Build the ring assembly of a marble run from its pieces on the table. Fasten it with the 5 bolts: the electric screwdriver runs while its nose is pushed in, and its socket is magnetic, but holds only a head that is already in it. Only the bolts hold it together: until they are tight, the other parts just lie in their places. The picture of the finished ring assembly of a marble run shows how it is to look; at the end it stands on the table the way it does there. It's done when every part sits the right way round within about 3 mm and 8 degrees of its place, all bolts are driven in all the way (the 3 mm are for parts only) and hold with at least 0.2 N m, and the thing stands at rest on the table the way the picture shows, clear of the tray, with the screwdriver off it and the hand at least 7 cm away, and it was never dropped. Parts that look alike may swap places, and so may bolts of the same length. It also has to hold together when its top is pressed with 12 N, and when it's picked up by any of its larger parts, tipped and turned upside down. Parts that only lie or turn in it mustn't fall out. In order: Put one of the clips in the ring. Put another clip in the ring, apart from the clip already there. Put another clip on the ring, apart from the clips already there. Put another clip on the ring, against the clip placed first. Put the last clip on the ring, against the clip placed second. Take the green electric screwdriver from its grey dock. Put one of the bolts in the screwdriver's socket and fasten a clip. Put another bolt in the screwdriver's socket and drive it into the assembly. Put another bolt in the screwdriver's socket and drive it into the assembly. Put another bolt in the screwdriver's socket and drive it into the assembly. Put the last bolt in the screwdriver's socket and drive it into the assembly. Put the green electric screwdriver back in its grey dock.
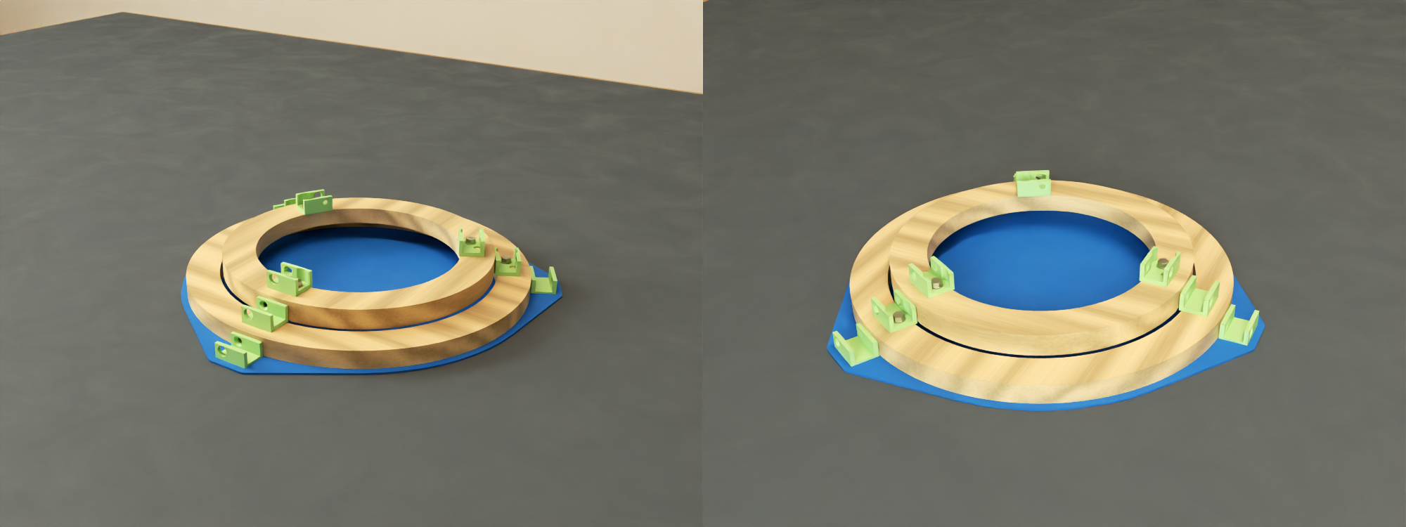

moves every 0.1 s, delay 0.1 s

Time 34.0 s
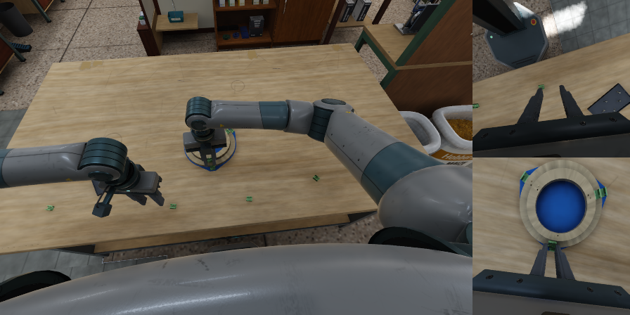C560 R477669343499600500598501518019e563603338 L437655300500600500400500504044e354583283

R504504501
R502503501
R501503500
R501502500
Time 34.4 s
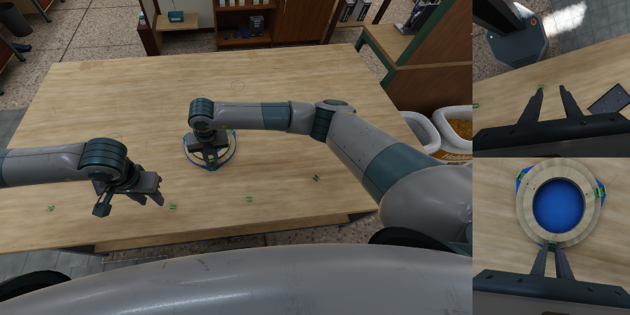C560 R478671343499600500598501518019e563603338 L437655300500600500400500504044e354583283

R500502500
R501502500
R501502500
R502502500
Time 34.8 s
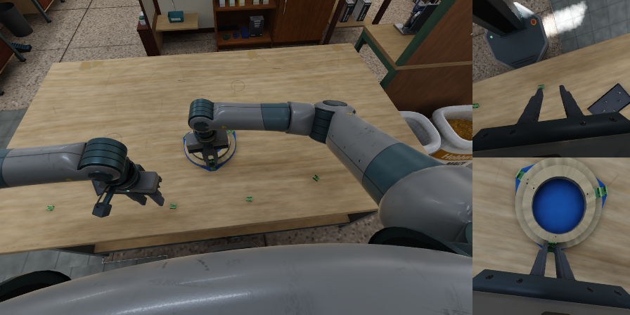C560 R478672343499600500598501518019e563604338 L437655300500600500400500504044e354583283

hold
R502501500
R502501500
R501502500
hold
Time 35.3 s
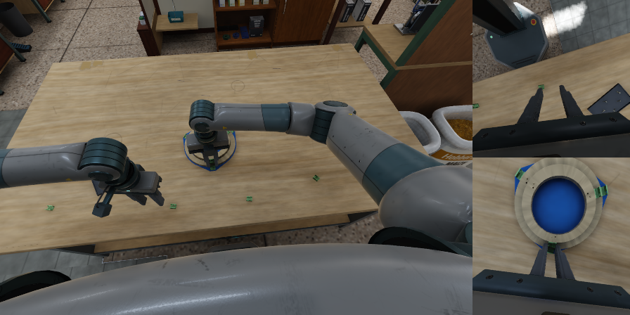C560 R478672343499600500598501518019e564604338 L437655300500600500400500504044e354583283

R500502499
hold
R501503499
hold
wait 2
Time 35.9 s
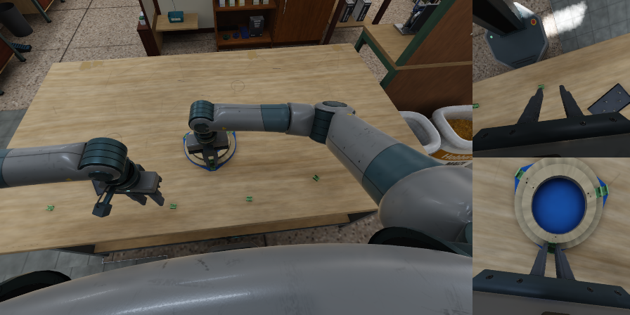C560 R478673343499600500598501518019e563604338 L437655300500600500400500504044e354583283

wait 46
R501502500500500500515 L502500500
R502501499500500500509 L505503501
L509507503500501501500
R500497499 L515512506
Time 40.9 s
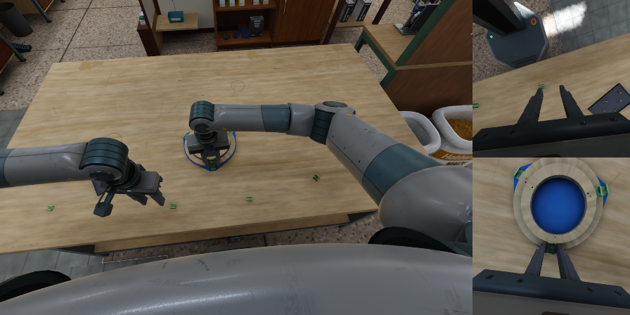C560 R478673343499600500598501518028e564604337 L438656301500600500400500504044e355584284

R501495499 L519517510e518512519
R501491500 L521519512
R504487499500501501506 L520518512
R508481499500504502500 L517515508500500500500
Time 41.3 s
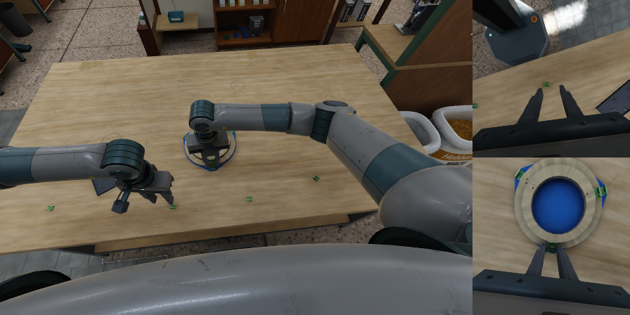C560 R479671343499600500598501517034e564603338 L444663305499600500400499505044e361589290

R515476497499509504500e522498500 L512510505
R523470495499516506500
R533467492497522509500
R543466489496528511500
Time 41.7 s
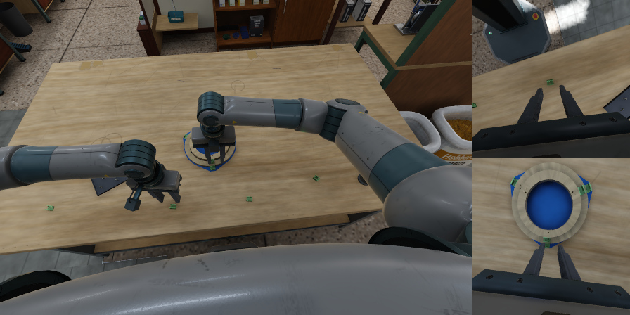C560 R485662342493600500600507503034e574603337 L446665306499600500400499505044e364591292

R551466487494532513500
R555468487492534514500
R556468488490535514500
R555469489488535514500
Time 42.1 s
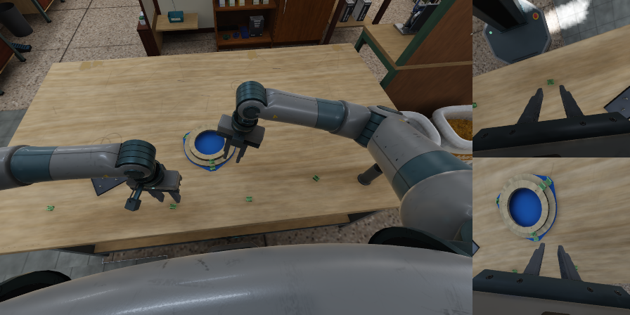C560 R502651339477597498591521465034e599603329 L446665306499600500400499505044e364591292

R554469489487535514500
R552471489486534514500
R551476489484534514500
R550483490482533514500
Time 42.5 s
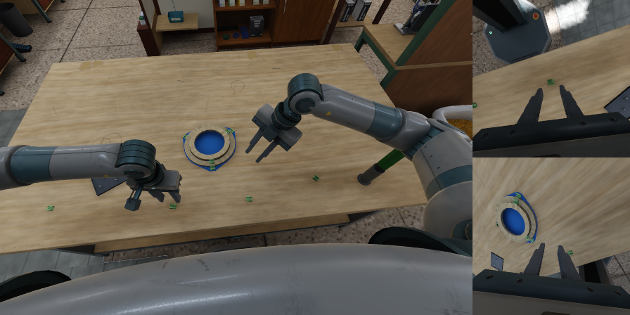C560 R521641335458591496562525426034e625600315 L446665306499600500400499505044e363591292

R549490491481533514500
R547497492480532513500
R542501493480529512500
R536502494481525511500
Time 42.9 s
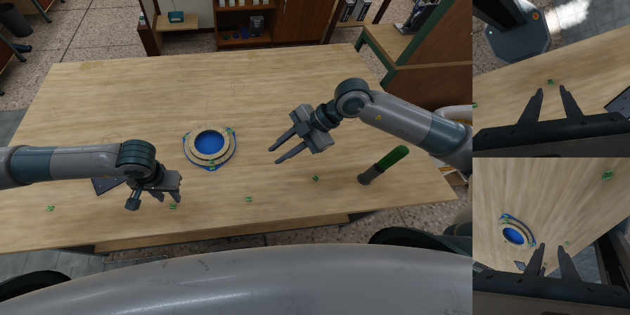C560 R535640333445583494532514406034e645593295 L446665306499600500400499505044e363591292

R528502495485519509500
R520501496489514506500
R513500496493509504500
hold
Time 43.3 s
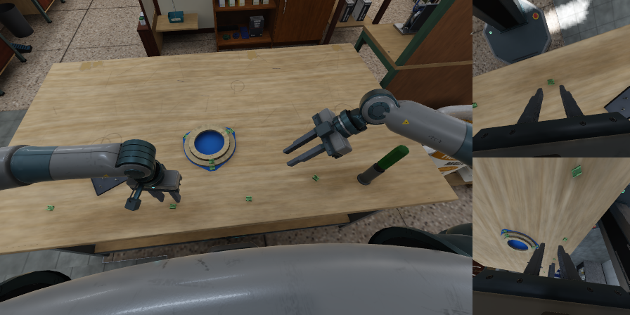C560 R543641332437577493513502401034e653587285 L446665306499600500400499505044e363591292

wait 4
R500499499
hold
hold
hold
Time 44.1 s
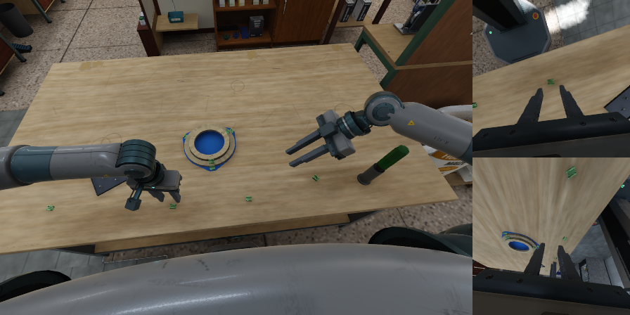C560 R543641332436577493512501401034e653586284 L446665306499600500400499505044e363591292

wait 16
L500501499500500500497
L500504498
L499510498500500500497
L498517498
L498521498500500500497
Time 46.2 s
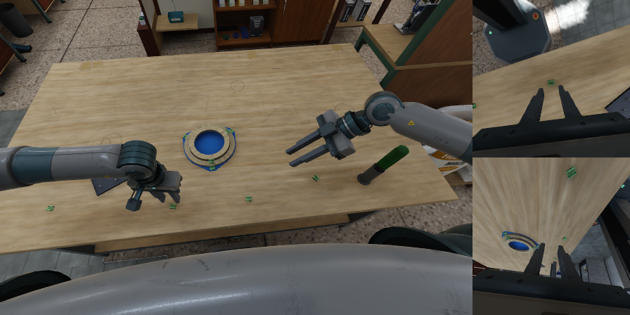C560 R543641332436577493512501401034e653586284 L446668306499600500400499505038e363593291

L499523497
L500520498500500500497
L500514499
L500507499500500500497
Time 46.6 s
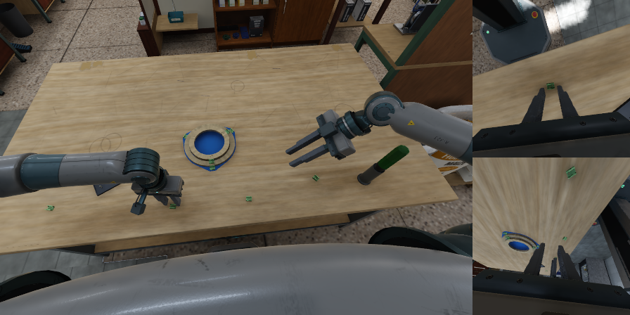C560 R543641332436577493512501401034e653586284 L446674306499600500400499505032e364596290

hold
hold
L500500499501500500497
hold
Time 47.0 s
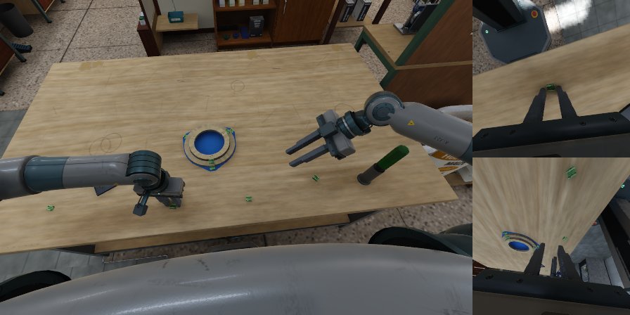C560 R543641332436577493512501401034e653586284 L446676306499600500400499505026e364596290

L499500499500500500497
hold
L499499500500500500497
hold
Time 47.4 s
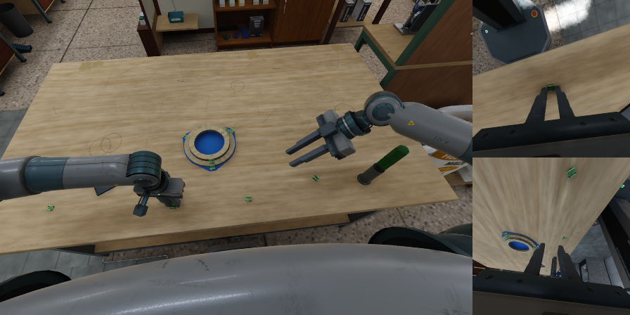C560 R543641332436577493512501401034e653586284 L446676306499600500400499505020e364596290

L500499499500500499497
hold
hold
hold
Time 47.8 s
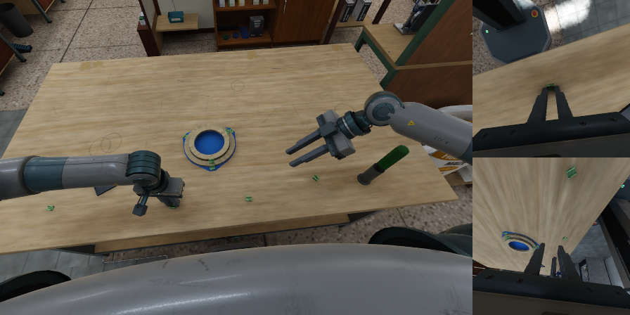C560 R543641332436577493512501401034e653586284 L446676306499600500400499505020e364596289

hold
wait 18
L500499499500500500490
L500497500500500500490
L500494500500500500490
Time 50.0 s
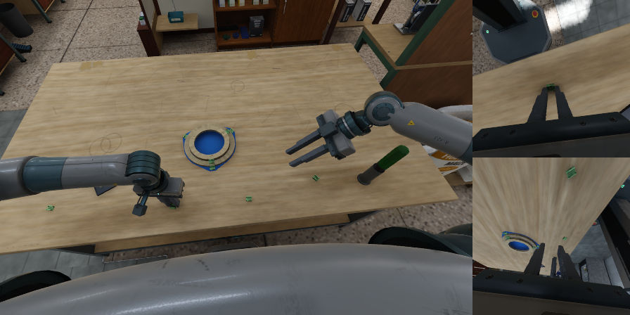C560 R543641332436577493512501401034e653586284 L446676306500600499400500505019e364596289

L500487500
L500480499
L500473504501498500500
L501471510500495501500
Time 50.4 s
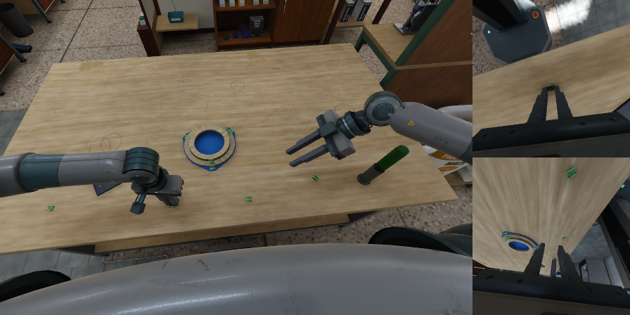C560 R543641332436577493512501401034e653586284 L446669307500600500400500504019e363594291

L503473522500489501500
L504478533500484500500
L504486546500478500500
L503493556500473500500
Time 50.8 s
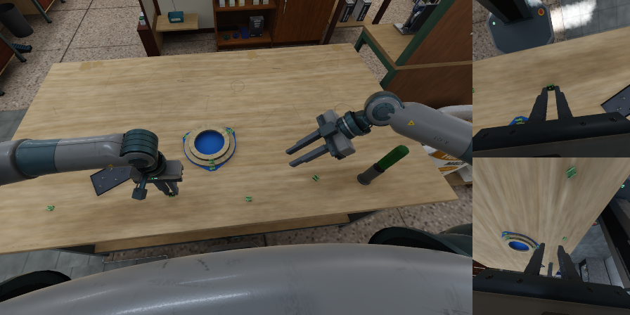C560 R543641332436577493512501401034e653586284 L447663316499600500401499488019e365590296

L503497562501470500500
L503498565501469500500
L503499566501468500500
L503500568501468500500
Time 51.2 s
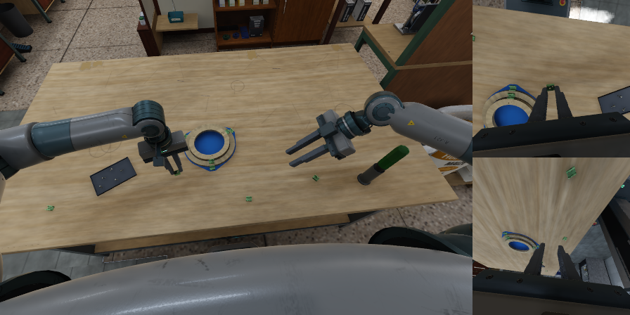C560 R543641331436577493512501401034e653586284 L448662340499600499413498451019e372590302

L503501569502468500500
L504501569502468500500
L504501567502468501500
L503503564501469501500
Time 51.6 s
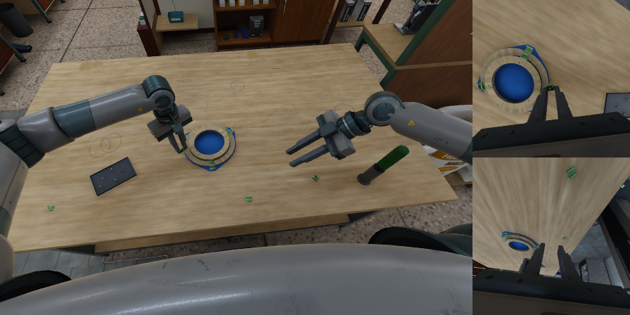C560 R543641331436577493512501401034e653586283 L450663360499600499433498425019e381591310

L502505556501472501500
L501507548502476500500
L501509536502482500500
L501511525502487500500
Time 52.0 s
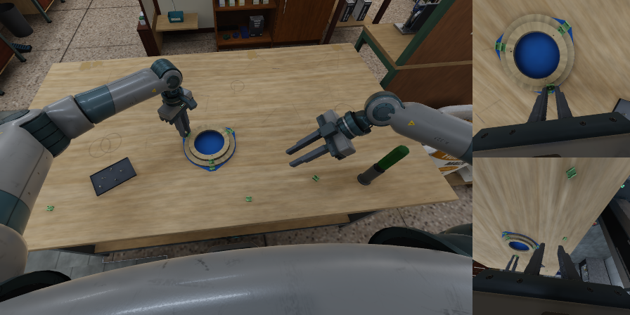C560 R543641331436577493512501401034e653586283 L450665378499600498460498409019e391591317

L501511514
L501509506
L500505502
hold
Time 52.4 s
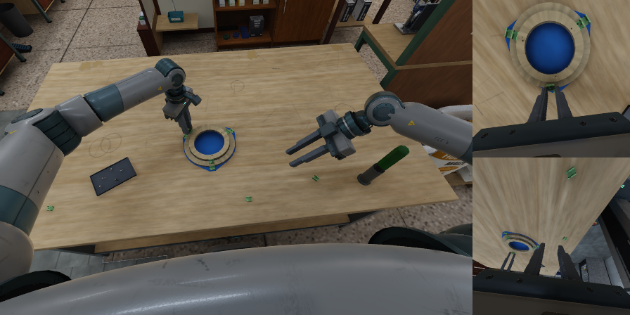C560 R543641331436577493512501401034e653586283 L451668381499600499464499407019e395592318

hold
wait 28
L498499497500499500500
L497500495
L496500493
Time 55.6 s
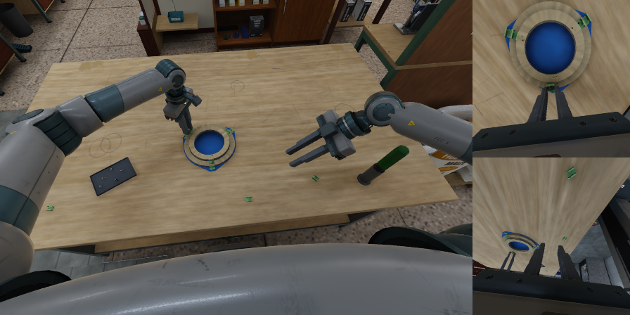C560 R543641331436576493512501401034e653586283 L451668380499600499464499407019e394593317

L495501492500499500500
L496502492
L497503493
L499504494
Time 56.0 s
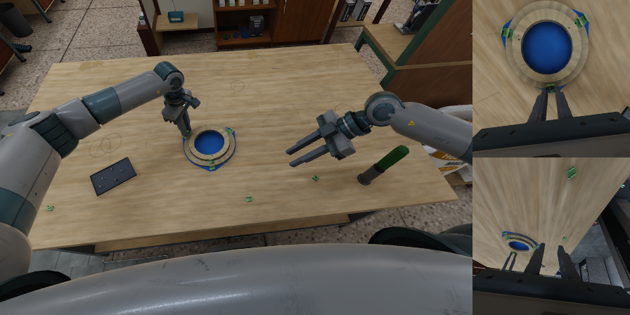C560 R543641331436576493512501401034e653586283 L450669378499600499465499406019e393593316

L500504496
L501504497
L501503499
L501502499
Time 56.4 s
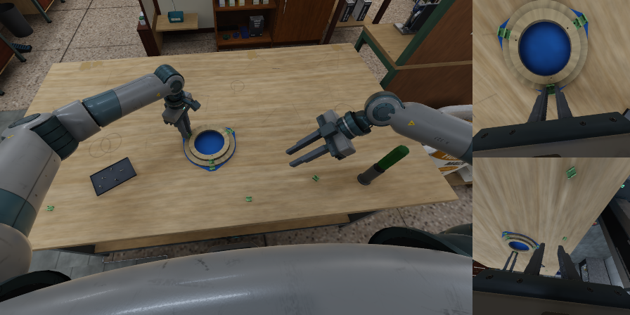C560 R543641331436576493512501401034e653586283 L450671377499600499465499406019e393594316

L500501499
L500501499
L499501499
L499501499
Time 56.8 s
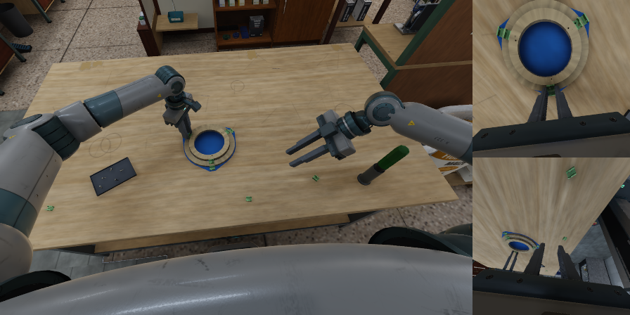C560 R543641331436576493512501401034e653586283 L450672377499600499465499406019e393594316

hold
L499500498
hold
L500501498
hold
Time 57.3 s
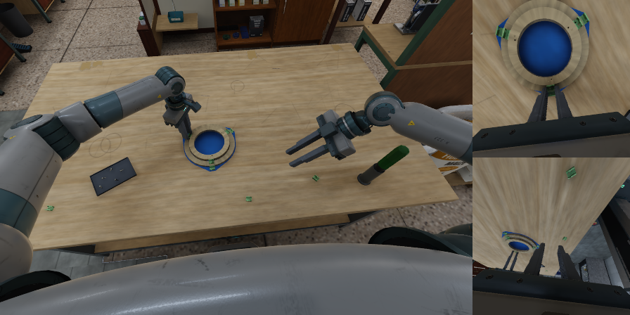C560 R543641331436576493512501401034e653586283 L450672377499600499465499406019e393595316

L500502499
L499501499
hold
hold
L499501498
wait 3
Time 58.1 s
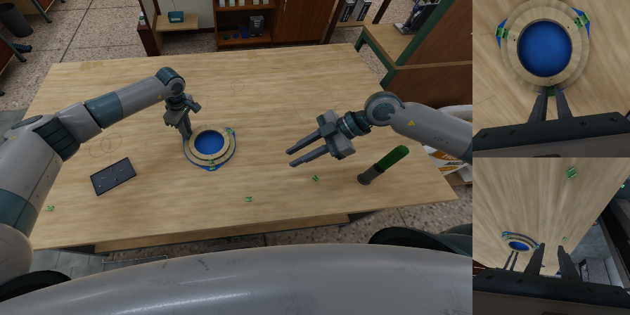C560 R543641331436576493512501401034e653586283 L450673377499600500465499406019e393595315

hold
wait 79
R499499499500500500510 L499500498500500500514
R502502500501499498500 L499500498500500500509
R506505500502497496500
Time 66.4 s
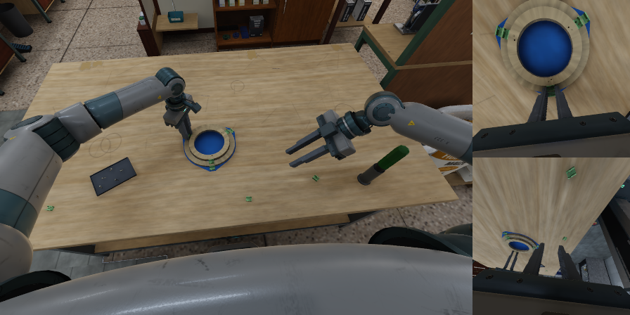C560 R543641331436576493512501401044e653586283 L450673377499600500465499406031e393595315

R514512500505494491500 L500498499
R524519499509490486500
R536527499512485480500 L500494500
R547533500514480475500 L499489500500500500516
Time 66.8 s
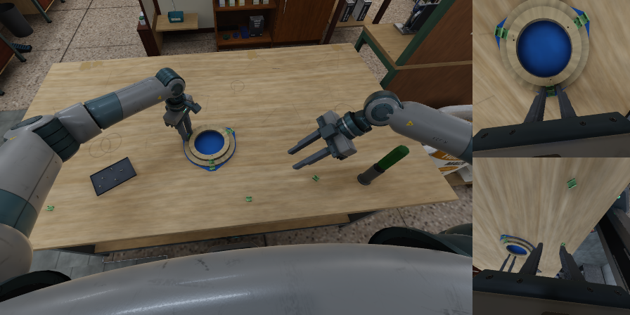C560 R551647331448585494522507403044e653585284 L450673377499600500465499406028e393595315

R554536501514476471500 L495484497500499500500
R557537502513474469500 L489481493500498500500
R552533501510475470500 L479480485500496500500
R544529500508478473500 L468481477500494500500
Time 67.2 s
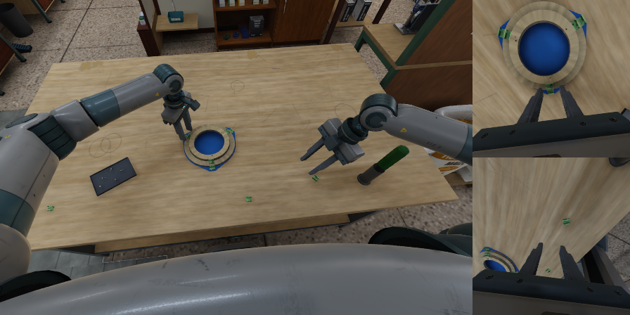C560 R568659332479598497551509414044e652586286 L447667375499600500467499406044e389592314

R532520499505483479500 L457486469500492500500
R522513498503488485500 L450491465500491500500
R512506498502493491500 L446494462500490499500
L444495462499489499500
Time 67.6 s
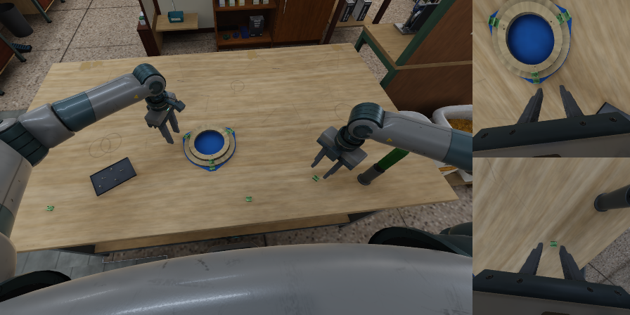C560 R577665332498600500564502423044e651588288 L435664366499600500475500403044e374590304

R502500499 L442495461499489500500
R501500499500500499500 L441496462499489500500
L441495463500489500500
L442496462500489500500
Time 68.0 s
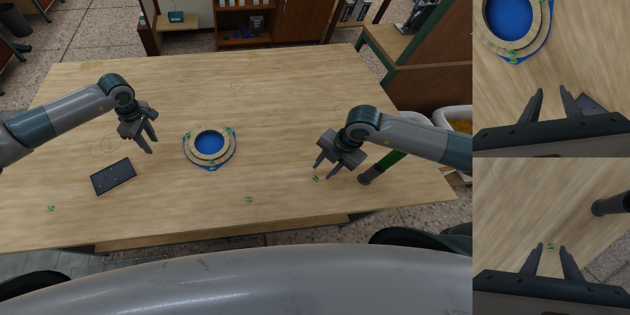C560 R578665332500600501566500425044e650589288 L416662354499600500487500401044e358587288

L443496462500489500500
L443497460499489500500
L443496460499489500500
L443495459499489500500
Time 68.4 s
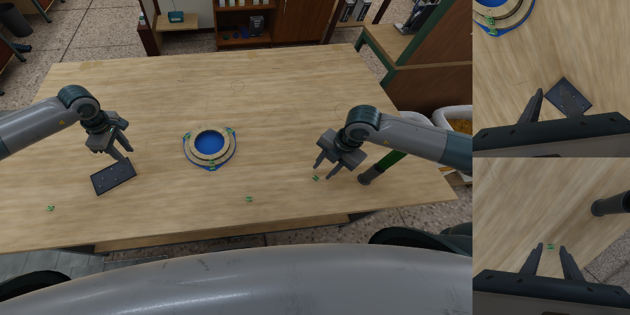C560 R578665332500600501566500425044e651589288 L397661342499600500500500400044e347581271

L442494458500489500500
L441494457500489500500
L442495459500489500500
R500499499 L444496461500489500500
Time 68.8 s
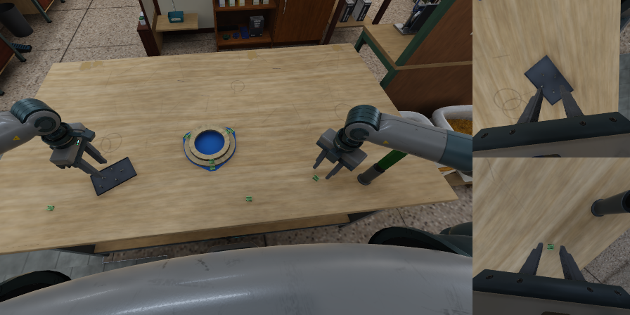C560 R578665332500600501566500425044e651589288 L378660328499600500513500401044e339572252

L445496464500489500500
L445496464500489500500
L446495464500489500500
L448494464500490500500
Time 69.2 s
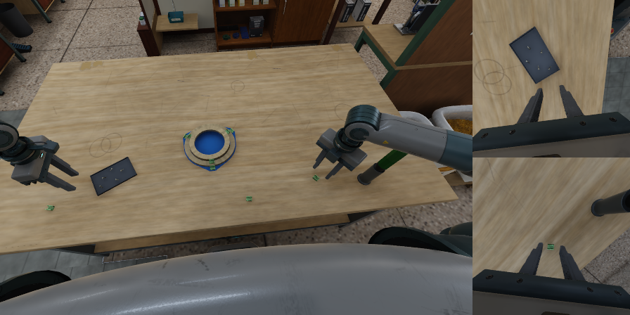C560 R578665332500600500566500425044e651589289 L357659314500600500527500404044e335563237

L452494466500491500500
L458494469500492500500
L468495476500494500500
L478497483500495501500
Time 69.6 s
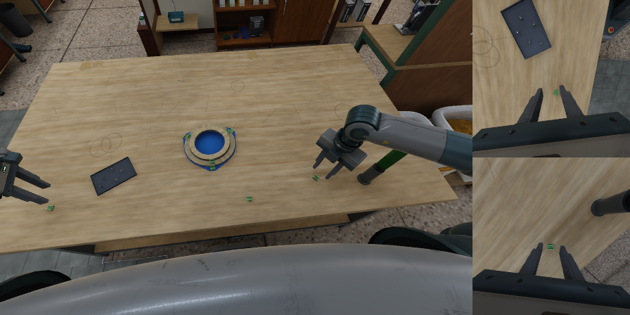C560 R578665333500600501566500425044e651589289 L342657304500600500536500407044e334554228

L488498490
hold
hold
L500499499
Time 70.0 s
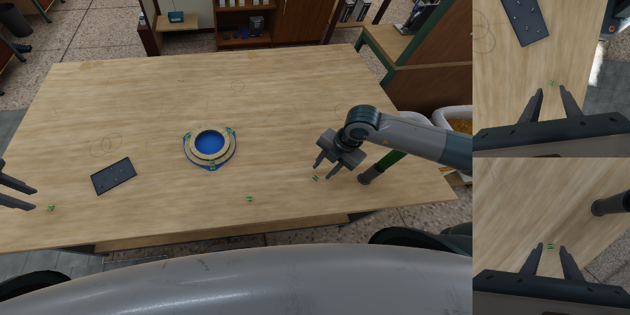C560 R578665333500600500566500425044e651589289 L339657302499600500538500407044e334552226

hold
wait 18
R500500499500500500497
R500503500500499500500
R500507500500498500497
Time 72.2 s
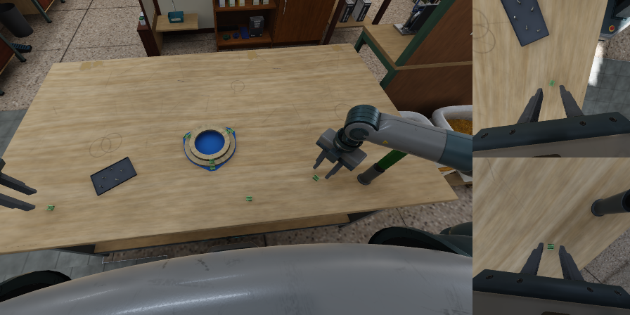C560 R578665333501600500566500425041e651589289 L339657302499600500538500407044e334552226

R501514499500497500500
R502519498500497500497
R502521498500497500500
R502520498500498501497
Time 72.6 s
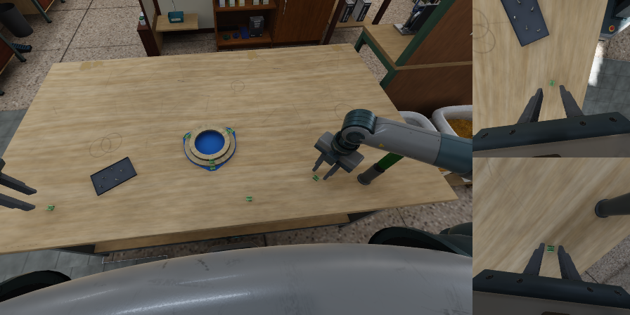C560 R579671332501600500568500427035e650591288 L339657302499600500538500407044e334552226

R501515499
R501511500
hold
hold
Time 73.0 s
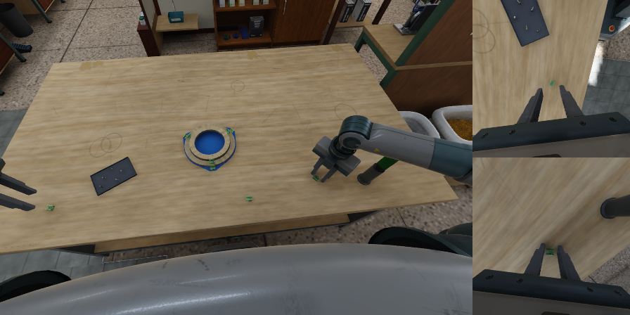C560 R579675333500600500569500428032e649593288 L339657302499600500538500407044e334552226

R501500500
R501500500500500500497
hold
R501499499500500500497
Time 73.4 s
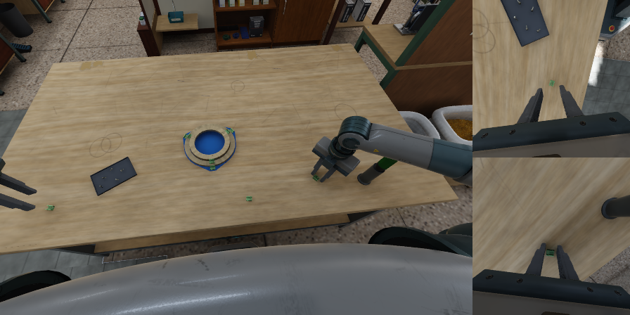C560 R579676333500600500569500428029e649593288 L339657302499600500538500407044e334552226

hold
R501499499500500500497
hold
R500500499500500500497
